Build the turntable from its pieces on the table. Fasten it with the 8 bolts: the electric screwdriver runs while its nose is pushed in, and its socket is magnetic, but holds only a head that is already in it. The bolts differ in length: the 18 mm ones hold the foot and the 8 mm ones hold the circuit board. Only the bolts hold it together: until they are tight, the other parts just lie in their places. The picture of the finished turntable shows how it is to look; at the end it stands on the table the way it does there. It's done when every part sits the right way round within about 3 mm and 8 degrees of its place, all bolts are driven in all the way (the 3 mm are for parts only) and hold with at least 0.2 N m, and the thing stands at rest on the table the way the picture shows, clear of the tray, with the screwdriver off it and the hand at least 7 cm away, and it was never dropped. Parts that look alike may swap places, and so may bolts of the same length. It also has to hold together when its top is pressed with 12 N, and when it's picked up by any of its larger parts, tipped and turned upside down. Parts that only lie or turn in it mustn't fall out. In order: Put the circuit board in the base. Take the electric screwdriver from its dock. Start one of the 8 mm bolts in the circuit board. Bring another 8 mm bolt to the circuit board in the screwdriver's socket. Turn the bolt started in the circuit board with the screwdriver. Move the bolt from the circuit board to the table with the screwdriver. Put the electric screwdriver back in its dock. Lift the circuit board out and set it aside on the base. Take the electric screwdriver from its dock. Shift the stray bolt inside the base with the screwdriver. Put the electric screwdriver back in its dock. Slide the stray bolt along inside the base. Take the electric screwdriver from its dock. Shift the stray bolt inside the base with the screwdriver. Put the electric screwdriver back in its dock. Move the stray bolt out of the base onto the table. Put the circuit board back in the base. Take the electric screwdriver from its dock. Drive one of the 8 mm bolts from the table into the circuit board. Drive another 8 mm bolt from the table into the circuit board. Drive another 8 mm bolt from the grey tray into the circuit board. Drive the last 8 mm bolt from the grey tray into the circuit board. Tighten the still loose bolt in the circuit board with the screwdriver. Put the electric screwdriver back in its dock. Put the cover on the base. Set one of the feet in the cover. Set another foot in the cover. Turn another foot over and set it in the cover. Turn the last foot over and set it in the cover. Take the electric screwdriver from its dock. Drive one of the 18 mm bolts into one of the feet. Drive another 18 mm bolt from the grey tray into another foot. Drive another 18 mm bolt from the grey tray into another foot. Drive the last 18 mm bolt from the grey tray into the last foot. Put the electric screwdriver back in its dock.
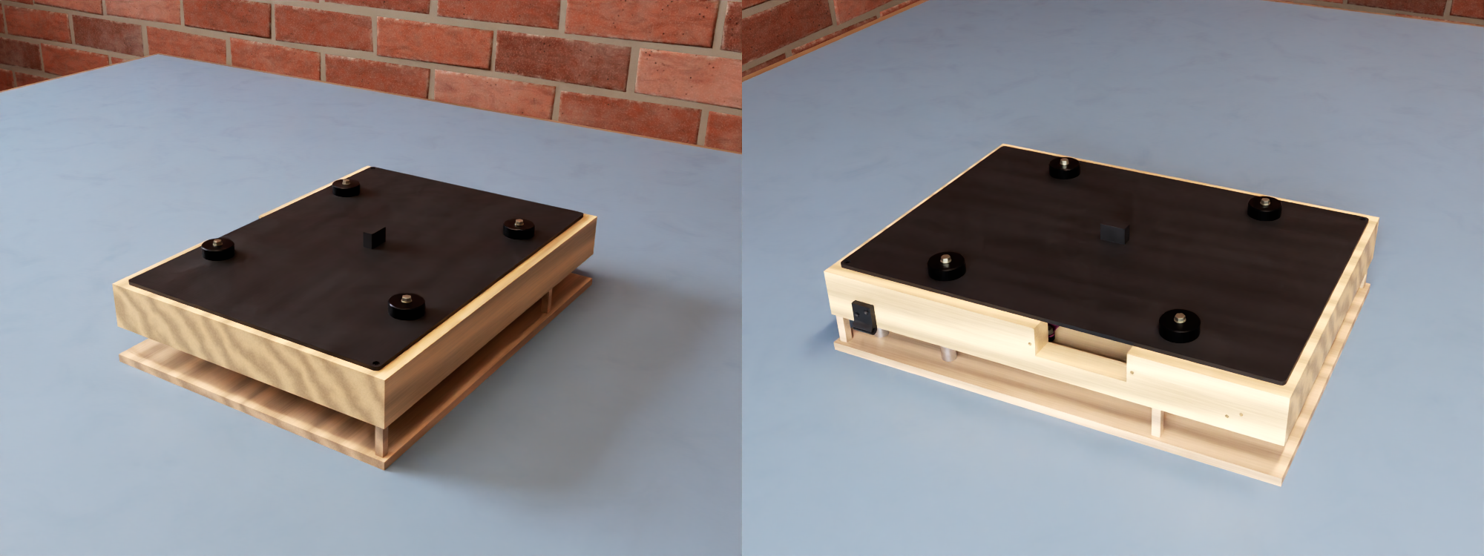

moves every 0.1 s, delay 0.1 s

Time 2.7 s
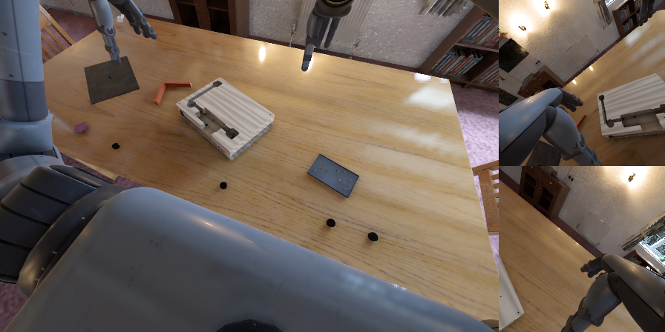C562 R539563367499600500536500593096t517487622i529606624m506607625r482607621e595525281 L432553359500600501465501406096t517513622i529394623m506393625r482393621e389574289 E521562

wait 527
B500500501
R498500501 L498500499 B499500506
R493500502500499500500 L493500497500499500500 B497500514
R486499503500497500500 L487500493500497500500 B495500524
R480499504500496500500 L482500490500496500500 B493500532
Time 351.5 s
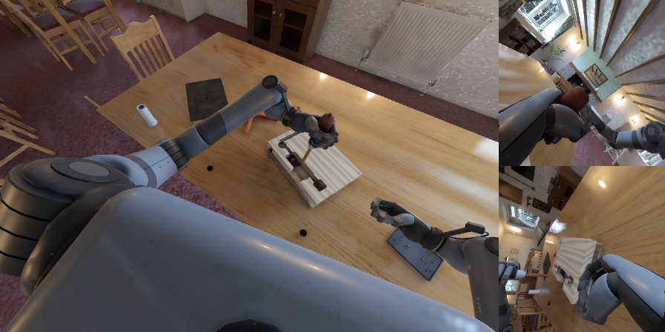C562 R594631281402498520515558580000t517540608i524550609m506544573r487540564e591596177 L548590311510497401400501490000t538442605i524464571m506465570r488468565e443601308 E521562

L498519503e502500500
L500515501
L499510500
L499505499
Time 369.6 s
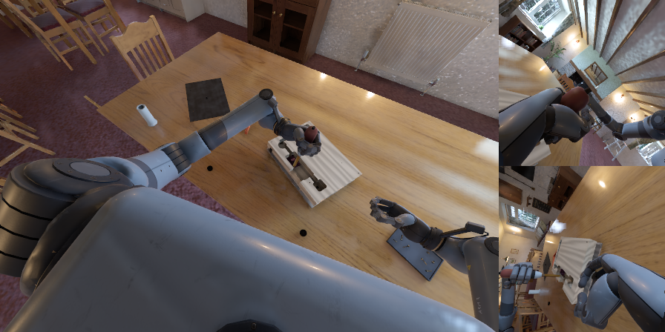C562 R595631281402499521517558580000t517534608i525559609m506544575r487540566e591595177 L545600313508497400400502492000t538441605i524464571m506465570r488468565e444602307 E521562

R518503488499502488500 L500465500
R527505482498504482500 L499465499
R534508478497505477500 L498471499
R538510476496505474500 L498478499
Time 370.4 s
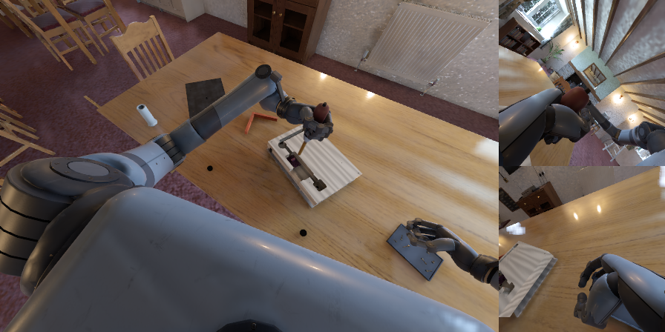C562 R625641263428563529562539568001t517534608i525559609m506544575r487540566e589582164 L545583313508497400400501492000t538441605i524464571m506465570r488468565e441598311 E521562

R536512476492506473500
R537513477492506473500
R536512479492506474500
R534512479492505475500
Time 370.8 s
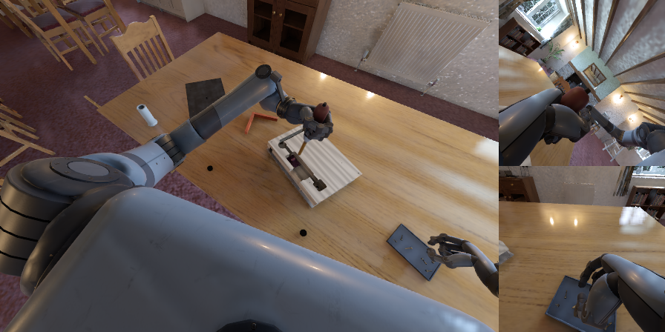C562 R643647253462589525579517558001t517534608i525559609m506544575r487540566e585579159 L545583313508497400400501492000t538441605i524464571m506465570r488468565e441598311 E521562

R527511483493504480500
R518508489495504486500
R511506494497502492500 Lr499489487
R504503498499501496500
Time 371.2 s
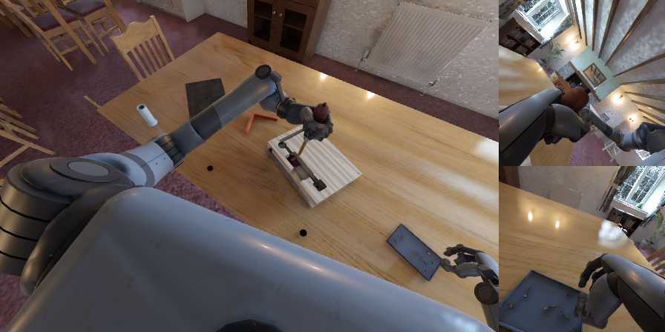C562 R653651247484597519584504554001t517534608i525559609m506544575r487540566e581583160 L545583313508497400400501492000t538441605i524464571m506465570r488468565e441598311 E521562

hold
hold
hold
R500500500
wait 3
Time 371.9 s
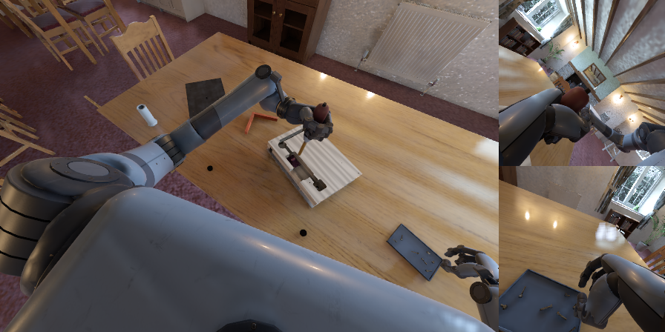C562 R653652247485597519584503553001t517534608i525559609m506544575r487540566e581584160 L545583313508497400400501492000t538441605i524464571m506465570r488468565e441598311 E521562

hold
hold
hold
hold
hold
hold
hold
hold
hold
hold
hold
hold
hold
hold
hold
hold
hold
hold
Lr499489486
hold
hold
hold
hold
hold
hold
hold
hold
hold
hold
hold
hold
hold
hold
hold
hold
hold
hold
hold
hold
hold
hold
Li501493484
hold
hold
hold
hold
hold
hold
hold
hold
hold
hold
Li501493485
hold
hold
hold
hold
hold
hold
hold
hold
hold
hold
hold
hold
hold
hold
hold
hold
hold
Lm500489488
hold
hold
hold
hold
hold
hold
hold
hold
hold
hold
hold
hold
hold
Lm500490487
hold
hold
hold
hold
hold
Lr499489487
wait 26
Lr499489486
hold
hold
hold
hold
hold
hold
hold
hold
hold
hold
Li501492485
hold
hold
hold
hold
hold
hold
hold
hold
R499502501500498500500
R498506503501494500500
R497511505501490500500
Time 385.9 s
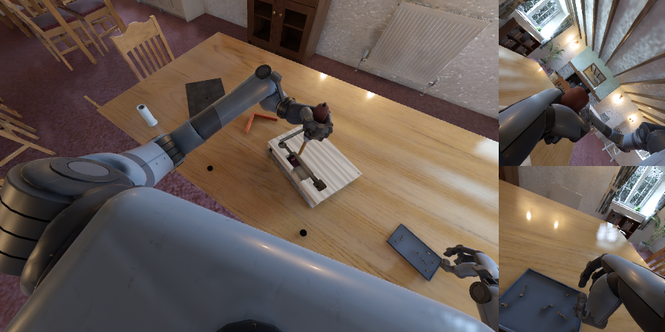C562 R653653248484597518582502557001t517534608i525559609m506544575r487540566e582583160 L545583313508497400400501492000t538441605i524464571m506465570r488468565e442598311 E521562

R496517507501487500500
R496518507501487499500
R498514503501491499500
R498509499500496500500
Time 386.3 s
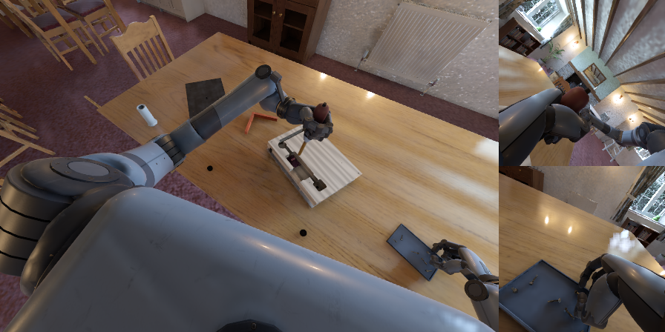C562 R651660250482597517571501571001t517534608i525559609m506544575r487540566e588580162 L545583313508497400400501492000t538441605i524464571m506465570r488468565e441598311 E521562

R497505497
R497501497
R496501496
R497500497500499500500
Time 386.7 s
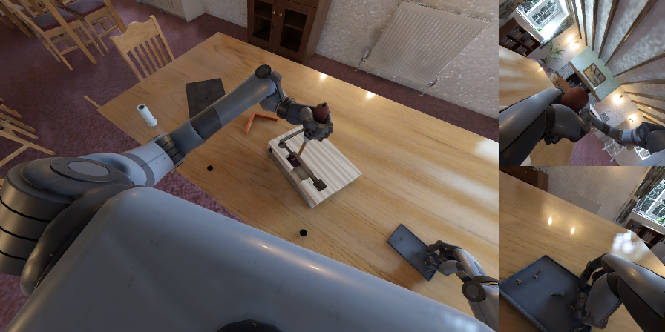C562 R650661249482597516570501571001t517534608i525559609m506544575r487540566e587580161 L545583313508497400400501492000t538441605i524464571m506465570r488468565e441598311 E521562

R498497497
R500494499500496500500
R502492502500489500500
R505490503500481500500e529471507
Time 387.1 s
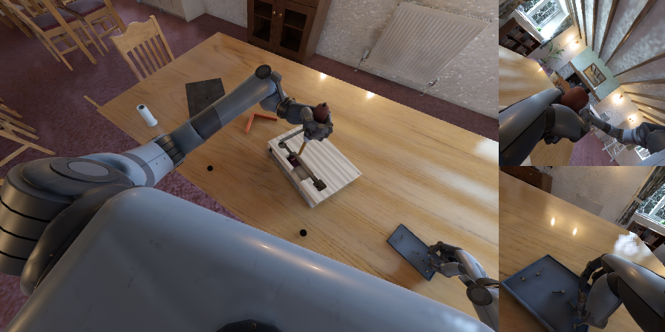C562 R650659249481597515564501577001t517534608i525559609m506544575r487540566e592575161 L545583313508497400400501492000t538441605i524464571m506465570r488468565e442598311 E521562

R506488503500474500500e524484511
R505486504500471501500 Lm500489488
R504485504500470501500
R505487504501474500500
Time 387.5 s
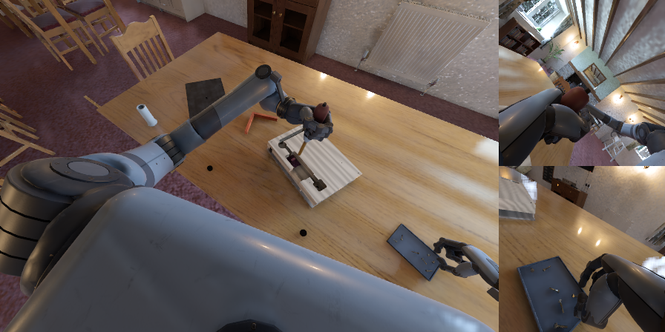C562 R652655250477597507533501594001t517534608i525559609m506544575r487540566e599570165 L545583313508497400400501492000t538441605i524464571m506465570r488468565e441598311 E521562

R504491502500482501500
R502495500500490501500
hold
R500499499
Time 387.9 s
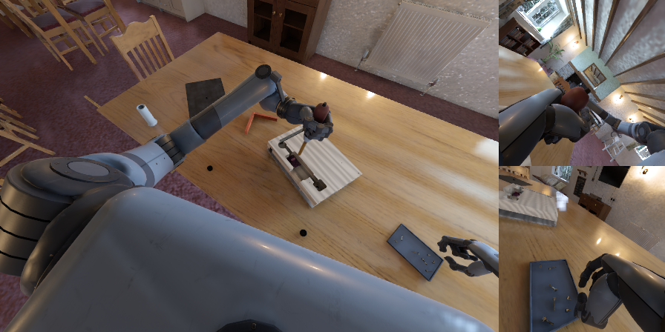C562 R653651250475597502510500600001t517534608i525559609m506544575r487540566e603573170 L545583313508497400400501492000t538441605i524464571m506465570r488468565e441598311 E521562

hold
hold
hold
hold
hold
Lm500490487
hold
hold
hold
hold
hold
hold
hold
hold
hold
hold
hold
Li501492486
hold
hold
hold
hold
hold
hold
hold
hold
hold
hold
hold
Li501493485
Lr499489487
hold
hold
hold
hold
hold
hold
hold
hold
hold
hold
hold
hold
hold
hold
hold
hold
hold
hold
hold
hold
Lr499489486
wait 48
Li501493484
hold
hold
hold
hold
hold
hold
hold
hold
Li501493485m500489488
hold
hold
hold
hold
hold
hold
hold
hold
hold
hold
hold
hold
R499500500
R496503499
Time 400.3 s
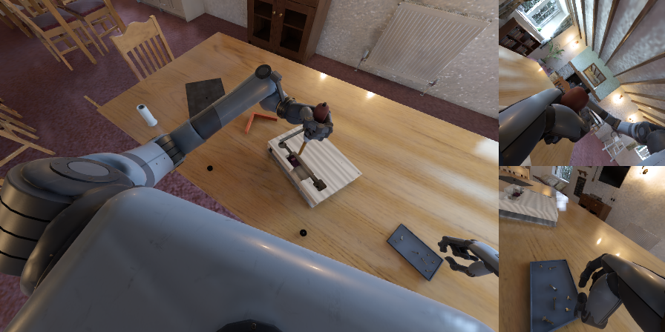C562 R653651250475597502510500600001t517534608i525559609m506544575r487540566e603573170 L545583313508497400400501492000t538441605i524464571m506465570r488468565e441598311 E521562

R493507499500501500500 Lm500490487
R491510499500503500500
R489513498501503500500
R488514498501503500500
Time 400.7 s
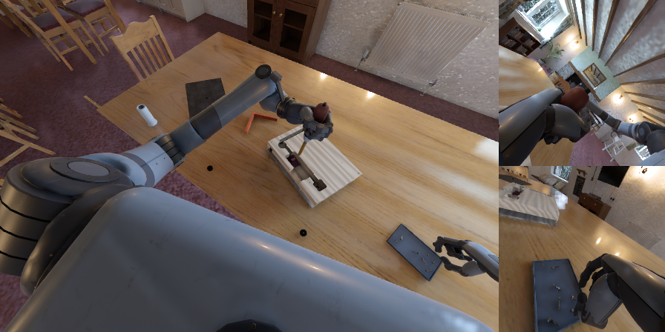C562 R650655250475597503512500599001t517534608i525559609m506544575r487540566e601574169 L545583313508497400400501492000t538441605i524464571m506465570r488468565e441598311 E521562

R491513499
R496511500500501500500
R499508500
R502505500
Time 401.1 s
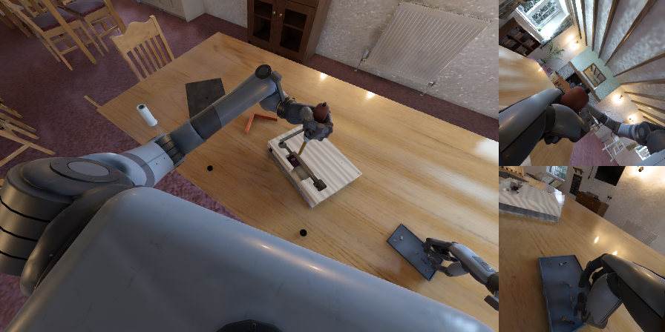C562 R647660250475597504515500599001t517534608i525559609m506544575r487540566e599576168 L545583313508497400400501492000t538441605i524464571m506465570r488468565e441598311 E521562

R504503499
R505501499 Lr499489487
R506500500
R507500501
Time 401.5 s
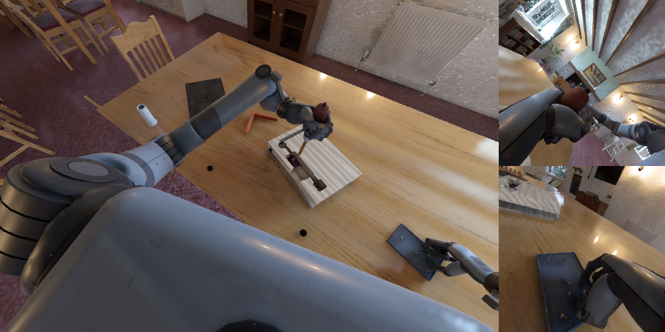C562 R649661249475597504515500599000t517534608i525559609m506544575r487540566e600577170 L545583313508497400400501492000t538441605i524464571m506465570r488468565e442598311 E521562

R506501500
R504501500
hold
hold
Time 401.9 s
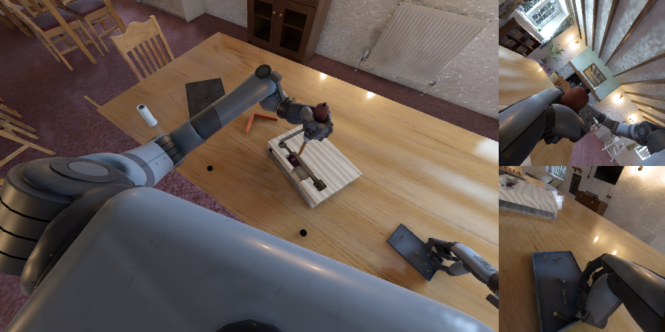C562 R651661250475597504515500599000t518535607i525559609m506544575r487540566e601578171 L545583313508497400400501492000t538441605i524464571m506465570r488468565e442598311 E521562

hold
Rt499499501
hold
hold
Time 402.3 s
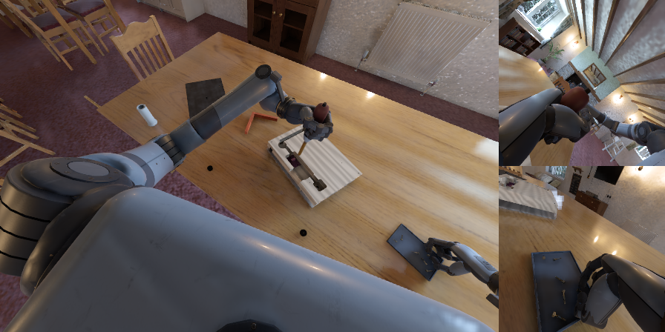C562 R651661250475597504515500599000t518535607i525559609m506544575r487540566e601578171 L545583313508497400400501492000t538441605i524464571m506465570r488468565e442598311 E521562

Rt499498501
hold
hold
hold
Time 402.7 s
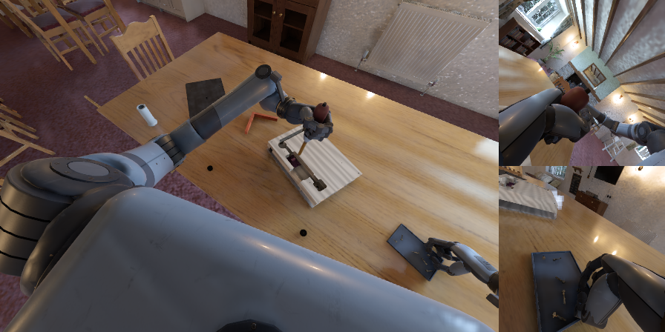C562 R651661250475597504515500599000t518534607i525559609m506544575r487540566e601578171 L545583313508497400400501492000t538441605i524464571m506465570r488468565e442598311 E521562

Rt499499501i500499500
Rt499504501i499495500
Rt500504500
Rt500504500i500495500
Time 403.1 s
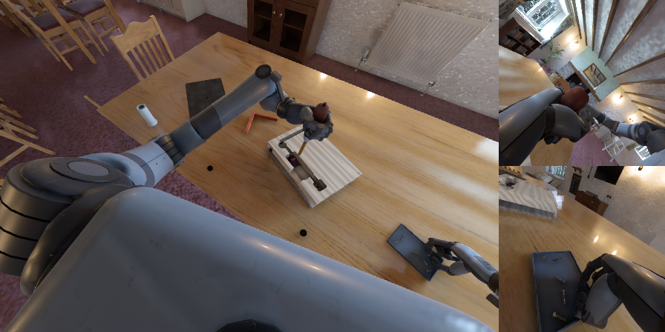C562 R651661250475597504515500599000t517536608i525556609m506544575r487540566e601578171 L545583313508497400400501492000t538441605i524464571m506465570r488468565e442598311 E521562

Rt500503500i500495500
Rt500503500
Rt500503500
R500500500t500500499i500498498
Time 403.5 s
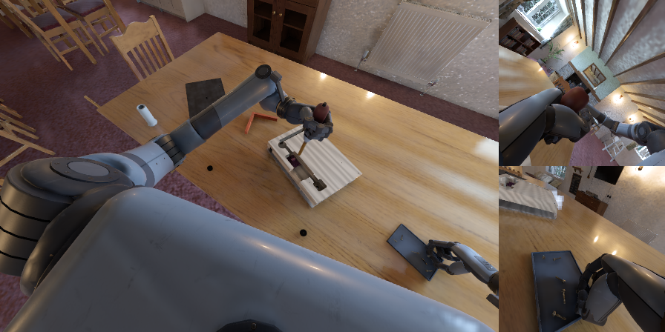C562 R651661250475597504515500599000t517539608i524551610m506544575r487540566e601578171 L545583313508497400400501492000t538441605i524464571m506465570r488468565e442598311 E521562

R500499499t501501498i500497497m500500497r500500497
R500496499
R500493500t501503499m500500497r500500497
Ri500497499m500500497r500500497
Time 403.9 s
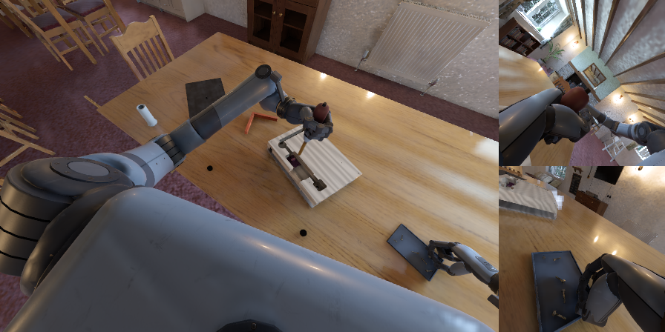C562 R651660249475597504515500599000t517539607i524551608m506544572r487541564e601577170 L545583313508497400400501492000t538441605i524464571m506465570r488468565e441598311 E521562

R499498500m500500497r500500497
Rm500500497 Lr499489486
Rm500500497r500501498
hold
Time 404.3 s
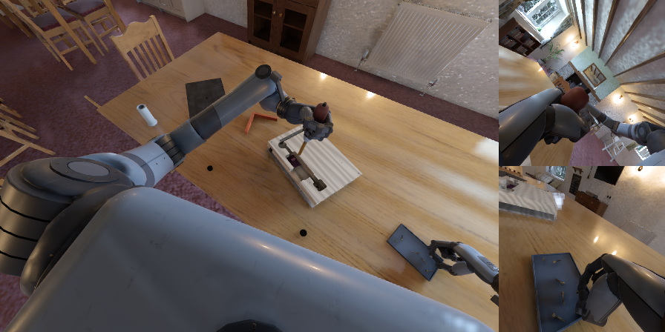C562 R651659250475597504515500599000t517539607i524550609m506544567r487541560e601577170 L545583313508497400400501492000t538441605i524464571m506465570r488468565e441598311 E521562

hold
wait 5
R500497500 Li501492485
R500492500
R498487501500501501500
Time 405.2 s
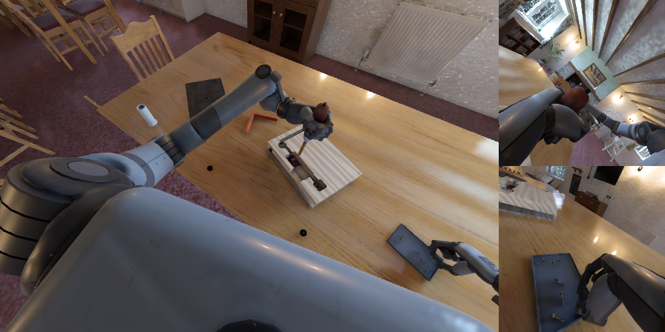C562 R651658250475597504515500599000t517539607i524550609m506544567r487542560e601577170 L545583313508497400400501492000t538441605i524464571m506465570r488468565e441598311 E521562

R496483504499503504500e504487497
R490482508497505509500
R482485511495508515500
R476488514495511520500 L502499497
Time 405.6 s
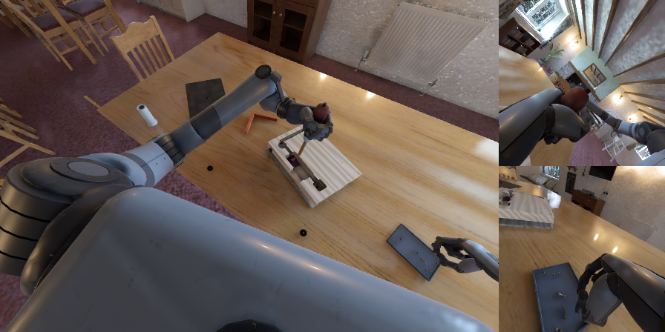C562 R646651253463593502522507597000t517539607i524550609m506544567r487542560e603571169 L545583313508497400400501492000t538441605i524464571m506465570r488468565e441598311 E521562

R472490515495512524500 L507497493
R470492517495513526500 L515495485
R470494517496514526500 L524492476
R470495517498514526500e500506503 L530490470
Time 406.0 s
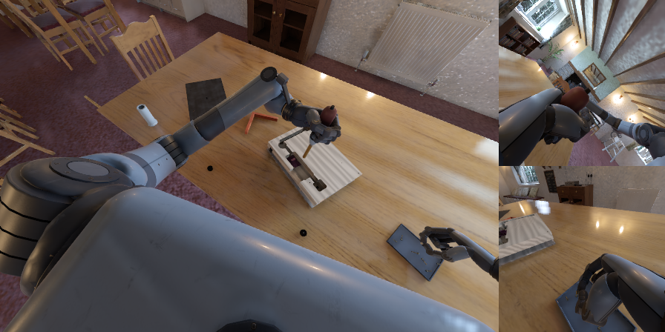C562 R632646260431573507535525590000t517539607i524550609m506544567r487542560e605571171 L551581306508497400400501492000t538441605i524464571m506465570r488468565e445599310 E521562

R469496517500514526500 L532488468e518500502
R468496517501514526500 L534486467
R467495516502513526500 L535484467
R467494515504513526500 L535483467
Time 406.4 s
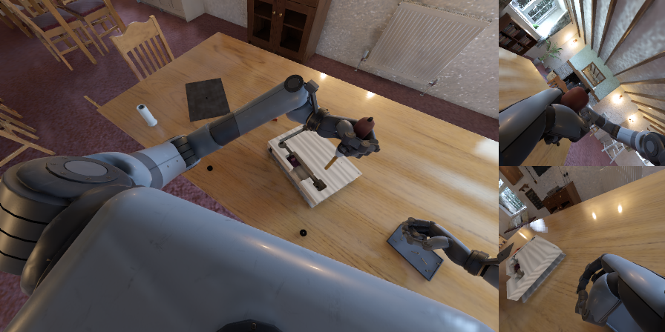C562 R617643269412540524540540582000t517539607i524550609m506544567r487542560e602576171 L566575293507497400400502493000t538441605i524464571m506465570r488468565e455599311 E521562

R468495516506514526500 L535483468e527493503
R467497516507514525500 L534484468m500489488
R466497516508514525500e475522495 L533485468
R467497514508513523500 L532486469r499489487
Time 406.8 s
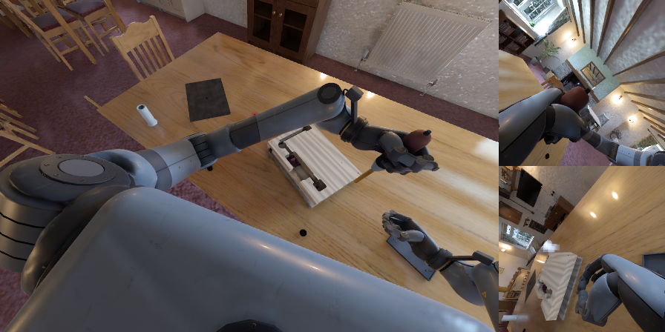C562 R604640276410506542540547579000t517539607i524550609m506544567r487542560e595584170 L580570280507497400400501493000t538441605i524464571m506465570r488468565e464597311 E521562

R469498512508512521500 L531487470
R474499510507510517500 L527489475
R483499508505507511500 L519492484
R491498505503504506500 L511495492
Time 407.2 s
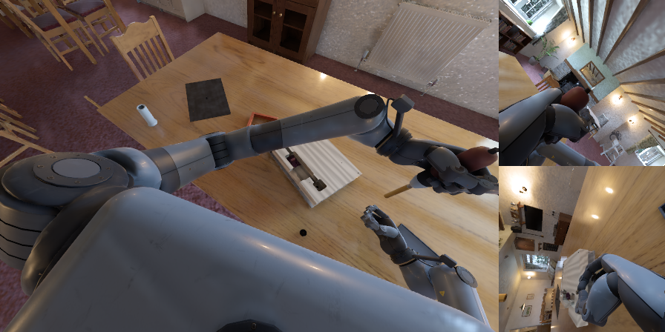C562 R592638282422474556539550577000t517539607i524550609m506544567r487542560e581594169 L593564268507497400400502493000t538441605i524464571m506465570r488468565e478593310 E521562

hold
hold
hold
hold
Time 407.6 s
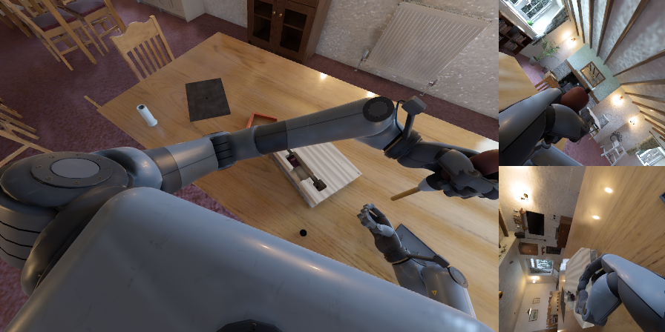C562 R591637283423472557539550577000t517539607i524550609m506544567r487542560e580595168 L594564267508497400400501492000t538441605i524464571m506465570r488468565e479593309 E521562

hold
hold
hold
Ri500498499
hold
hold
hold
hold
Li501492486
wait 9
Lm500490487
hold
hold
hold
hold
R500498500 L500501499i501493485
R500495500500501500500 L500505499e499500502
R500491499499503500500 L499511499
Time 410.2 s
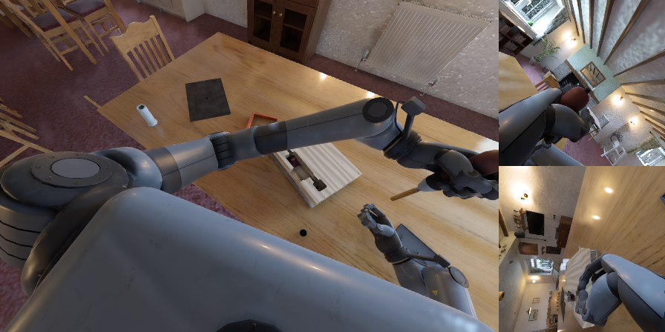C562 R591636283423472558539550577000t517539607i524550609m506544567r487542560e579594168 L594565267508497400400501492000t538441605i524464571m506465570r488468565e479593310 E521562

R501485498498504501500 L499518500
R501483498498504501500 L499524499
R500486499499503500500 L499526499
R499491499500502500500 L500522499
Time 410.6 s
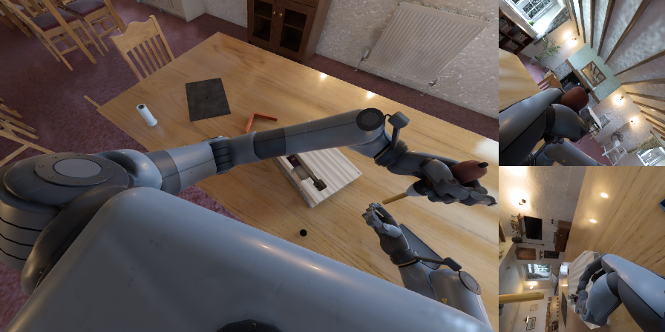C562 R592630282427473562543552573000t517539607i524550609m506544567r487542560e579590163 L594575267508497400400501492000t538441605i524464571m506465570r488468565e478596307 E521562

L500515499
R500499500 L499509500
Rt501503498 L499503500
hold
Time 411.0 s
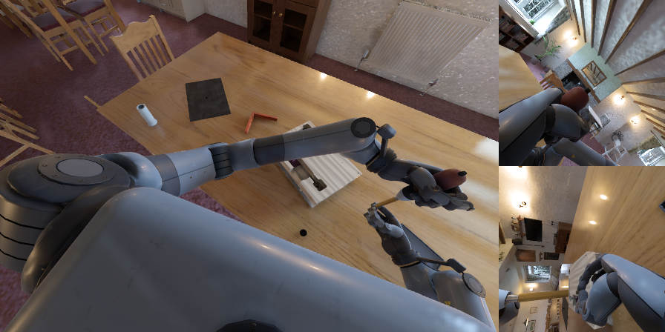C562 R592629282427473563544552573000t517539607i524550609m506544567r487542560e578589163 L594579267508497400400501492000t538441605i524464571m506465570r488468565e477598305 E521562

hold
hold
hold
hold
hold
hold
hold
hold
hold
hold
hold
hold
hold
Lm500490488
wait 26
R499499500499500500500t501504498
R499496500498501500500
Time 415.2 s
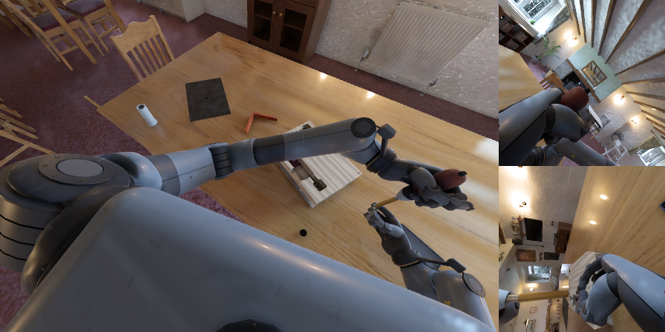C562 R592629282427473563544553573000t517539607i524550609m506544567r487542560e579589163 L594579266508497400400501492000t538441605i524464571m506465570r488468565e477598305 E521562

R498493501497502501500
R499493500m500500501e506490496
R500493500500500500500
R501495501r500500501
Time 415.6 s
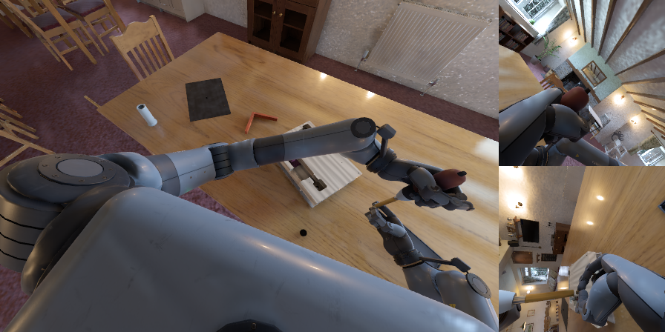C562 R592626282428474565544555571000t517539607i524550609m506544567r487542560e581586161 L594579267508497400400501492000t538441605i524464571m506465570r488468565e477598305 E521562

R501496501
R500497501
R498497501
R497498501
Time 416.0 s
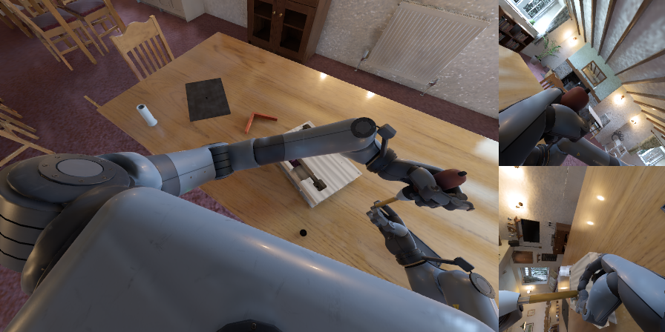C562 R592625283428474565544555571000t517540607i524550609m506544568r487542560e581585161 L594579266508497400400502492000t538441605i524464571m506465570r488468565e477598305 E521562

R498499501
R498500501
R498499501499500499500
R500498500496500495500
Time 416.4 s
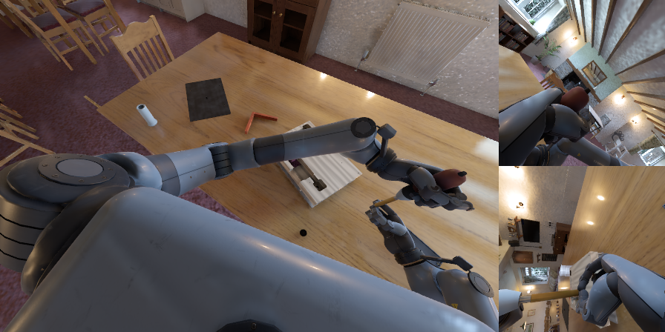C562 R591625283428475565545555571000t517540607i524550609m506544568r487542560e581585161 L594579267508497400400501492000t538441605i524464571m506465570r488468565e477598305 E521562

R501497499493500492500
R501497499492500491500
R502498499493500492500t502504498i500497499
R502497499494500493500
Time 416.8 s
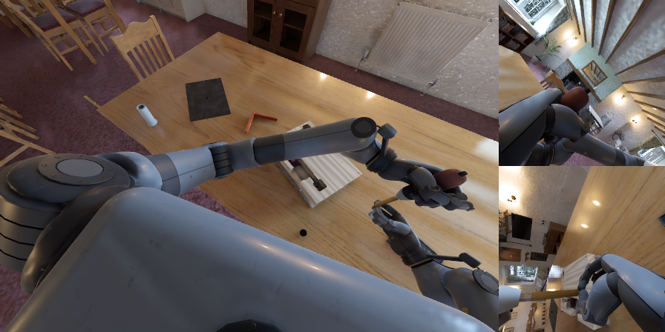C562 R592625283426491567551557564000t517540607i524551609m506544568r487542560e588575159 L594579267508498400400501492000t538441605i524464571m506465570r488468565e477598305 E521562

R502497499495500494500
Lm500489488
R499498500499500499500
hold
